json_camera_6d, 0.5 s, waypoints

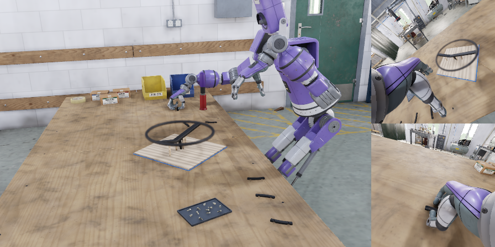R -55 -80 2264, 7 100 -5, -100 6 -7, 9, tips 17 30 106, 18 64 108, 6 44 74, -10 40 66. L 250 -116 1448, 4 95 32, 99 -8 13, 96, tips 15 12 123, 21 -106 124, 4 -106 125, -13 -107 122. Base. Camera 646, -4 -95 -32
{"right": {"position": [-0.055, -0.080, 2.264], "rotation": [0.067, -0.056, -0.996, -0.996, 0.063, -0.070], "gripper": 0.009, "thumb": [0.017, 0.030, 0.106], "index": [0.018, 0.064, 0.108], "middle": [0.006, 0.044, 0.074], "ring": [-0.010, 0.040, 0.066]}, "left": {"position": [0.250, -0.116, 1.448], "rotation": [-0.145, -0.310, 0.940, 0.989, -0.080, 0.126], "gripper": 0.096, "thumb": [0.015, 0.012, 0.123], "index": [0.021, -0.106, 0.124], "middle": [0.004, -0.106, 0.125], "ring": [-0.013, -0.107, 0.122]}, "base": [0.000, 0.000, 0.000]}

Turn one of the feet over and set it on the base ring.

{"right": {"position": [-0.055, -0.080, 2.264], "rotation": [0.074, -0.056, -0.996, -0.995, 0.067, -0.078], "gripper": 0.001, "thumb": [0.017, 0.035, 0.107], "index": [0.018, 0.059, 0.108], "middle": [0.006, 0.044, 0.074], "ring": [-0.010, 0.040, 0.066]}, "left": {"position": [0.250, -0.116, 1.448], "rotation": [-0.145, -0.310, 0.940, 0.989, -0.080, 0.126], "gripper": 0.096, "thumb": [0.015, 0.012, 0.123], "index": [0.021, -0.106, 0.124], "middle": [0.004, -0.106, 0.125], "ring": [-0.013, -0.107, 0.122]}, "base": [0.000, 0.000, 0.000]}
